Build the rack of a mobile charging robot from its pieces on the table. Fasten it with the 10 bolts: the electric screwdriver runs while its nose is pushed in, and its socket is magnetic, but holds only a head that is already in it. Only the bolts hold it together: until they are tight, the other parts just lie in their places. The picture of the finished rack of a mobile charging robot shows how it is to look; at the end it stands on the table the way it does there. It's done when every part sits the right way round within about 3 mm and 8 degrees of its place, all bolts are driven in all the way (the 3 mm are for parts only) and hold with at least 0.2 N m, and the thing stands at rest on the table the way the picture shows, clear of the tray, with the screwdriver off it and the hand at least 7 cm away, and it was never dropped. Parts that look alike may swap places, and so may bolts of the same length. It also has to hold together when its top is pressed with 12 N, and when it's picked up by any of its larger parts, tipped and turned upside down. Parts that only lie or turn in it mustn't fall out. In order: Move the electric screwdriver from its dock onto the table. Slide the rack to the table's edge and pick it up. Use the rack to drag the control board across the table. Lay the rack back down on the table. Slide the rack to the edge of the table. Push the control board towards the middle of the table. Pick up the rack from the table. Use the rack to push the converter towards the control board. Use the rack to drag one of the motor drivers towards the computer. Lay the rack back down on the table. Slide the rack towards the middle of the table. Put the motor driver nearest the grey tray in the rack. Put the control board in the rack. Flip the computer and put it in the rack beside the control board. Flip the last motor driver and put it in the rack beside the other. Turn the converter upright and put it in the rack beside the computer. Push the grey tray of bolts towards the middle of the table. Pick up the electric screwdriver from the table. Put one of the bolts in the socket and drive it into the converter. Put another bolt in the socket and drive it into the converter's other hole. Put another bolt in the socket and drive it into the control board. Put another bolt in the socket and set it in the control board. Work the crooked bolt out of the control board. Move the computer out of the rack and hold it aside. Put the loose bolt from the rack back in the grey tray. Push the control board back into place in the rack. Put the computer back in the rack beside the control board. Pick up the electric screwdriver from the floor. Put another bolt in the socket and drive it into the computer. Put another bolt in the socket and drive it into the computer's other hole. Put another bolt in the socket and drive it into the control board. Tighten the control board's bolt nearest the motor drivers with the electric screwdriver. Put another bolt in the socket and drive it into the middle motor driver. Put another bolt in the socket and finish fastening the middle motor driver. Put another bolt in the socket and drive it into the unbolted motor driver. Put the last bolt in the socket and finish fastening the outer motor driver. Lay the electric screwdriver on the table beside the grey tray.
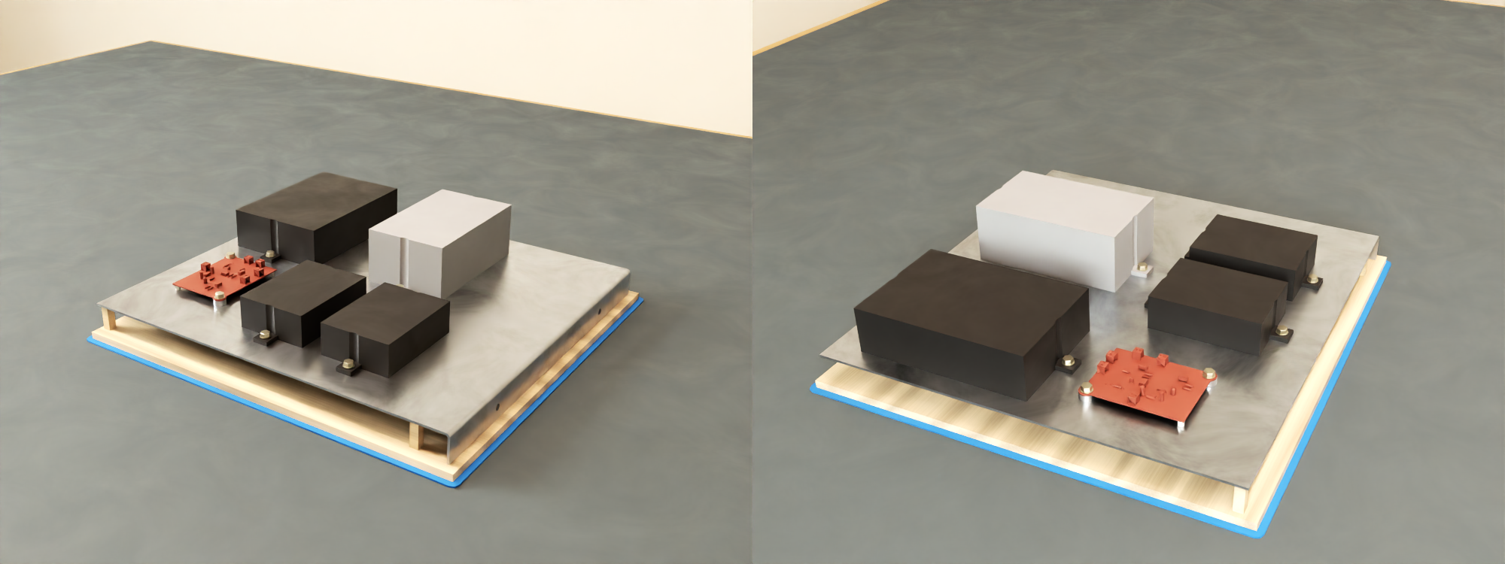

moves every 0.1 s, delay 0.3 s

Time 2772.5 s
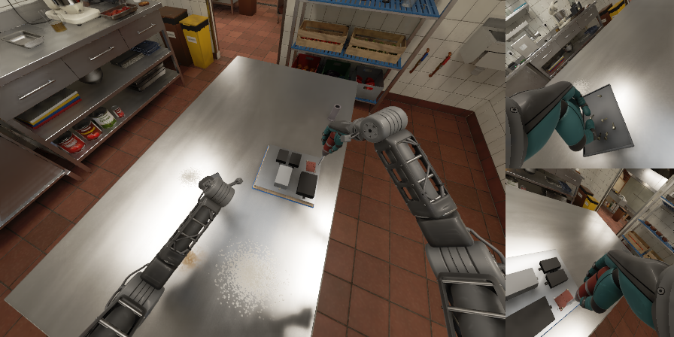C558 R572624354499600497480502598027t515524624i524565625m506566626r490543555e615604254 L458670327499600501570502428002t517466607i519441608m506457574r490460566e423641236 E501558

R495492457 L503475509500507500500
R495494449 L503480512500512500500
R493495446 L502487511500516500500
R493499446 L502491510500519500500
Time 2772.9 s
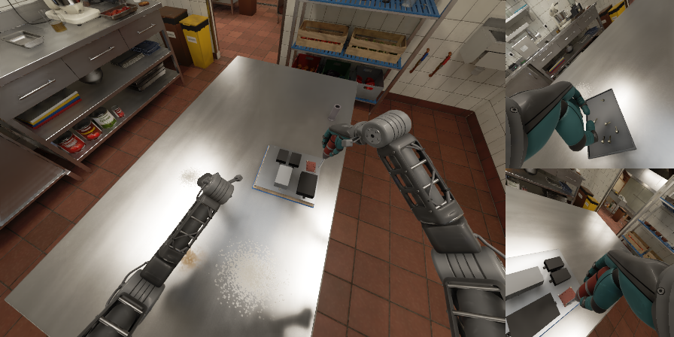C558 R571622348499600498480502598026t515524624i524565625m506566626r490543555e618604250 L458663328499600501569501427006t517468607i518438608m506457574r490460566e423641238 E501558

R493502446 L503493509500519500500
R494506447 L503494511500519500500
R494509449500499501500 L503494512500519500500e485492505
R494509457 L503494513500520500500
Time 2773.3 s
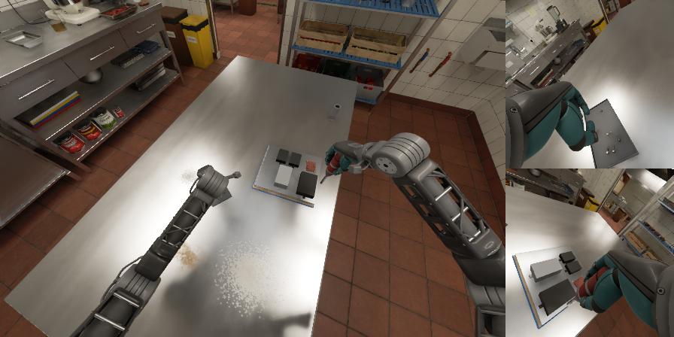C558 R569621326499600498480502598026t515524624i524565625m506566626r490543555e628602237 L459657332499600501552502415006t517468607i518438608m506457574r490460566e420638241 E501558

R495507468 L503495513500520499500
R497503482 L504495514500519499500
L504494514501519500500
R500499499 L504494513501519500500
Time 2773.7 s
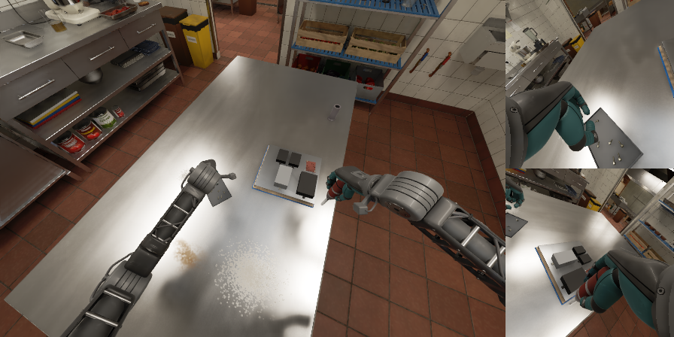C558 R566624305499600499479501598026t515524624i524564625m506566626r490543555e637594221 L461655337499600501527501404006t517468607i518438608m506457574r490460566e414635244 E501558

R501499500499500500500 L503495513500519499500
L503495513500519499500
L503495513500519500500
R500499501 L503495513500519500500
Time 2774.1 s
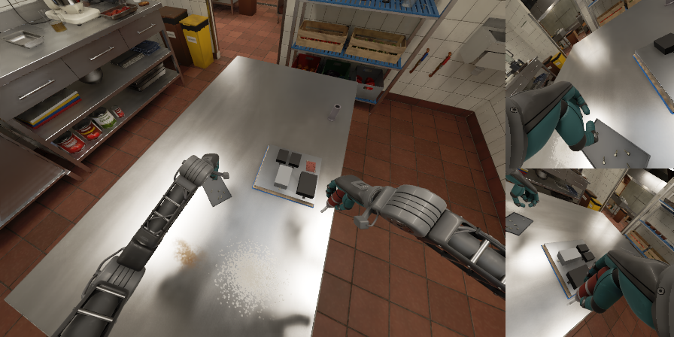C558 R565625301499600498479501598026t515524624i524564625m506566626r490543555e639590218 L462652342499600502499502400006t517468607i518438608m506457574r490460566e411632247 E501558

L503495514500520500500
L504495514500520499500
L504495513500519499500
L504495513500519500500
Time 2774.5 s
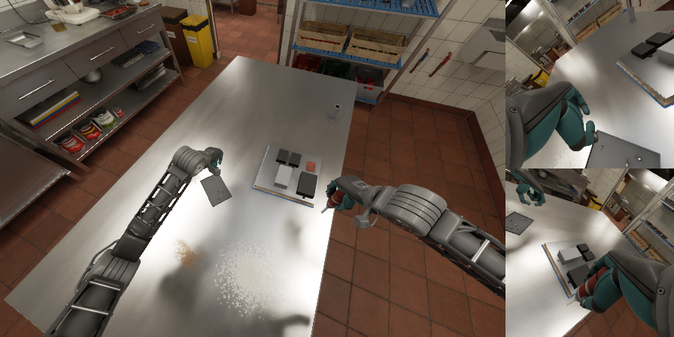C558 R565625301499600498479502598026t515524624i524564625m506566626r490543555e639590218 L464650347500600502472502404006t517468607i518438608m506457574r490460566e408628251 E501558

L504494513500519500500
L504494514500519500500
L503495513500519500500
Rm500485493 L503496512500518500500
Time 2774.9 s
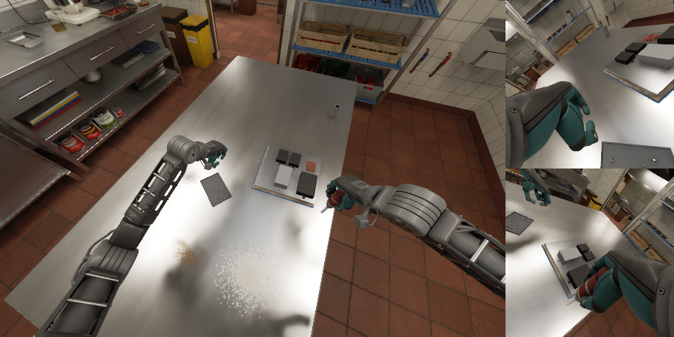C558 R565626301499600498479502598026t515524624i524564625m506566626r490543555e639590218 L465648353501600501446502416006t517468607i518438608m506457574r490460566e408623257 E501558

L503496510500516499500
L502497508500512500500
Rm500485494 L501498505500507500500
L501499503500503500500
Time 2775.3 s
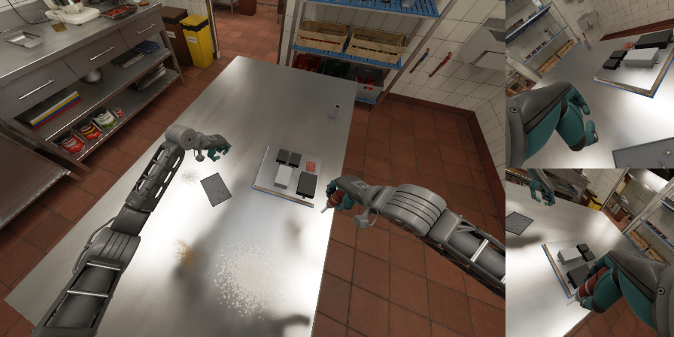C558 R565626301499600498479502598026t515524624i524564625m506566626r490543555e639590218 L466646358501600501426502433006t517468607i518438608m506457574r490460566e411618263 E501558

Rt503531489 L501500501500501500500
hold
hold
hold
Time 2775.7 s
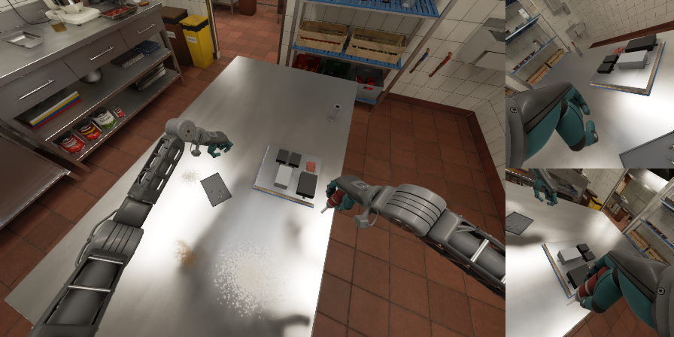C558 R565625301499600498479502598026t515524624i524564625m506566626r490543555e639590218 L467645360502600501418502442006t517468607i518438608m506457574r490460566e413615267 E501558

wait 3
R500499501
R498499502 B500499498
R496498503 B500499496
R495498503500499500500 B500499494
R493499504500498500500 B500499492
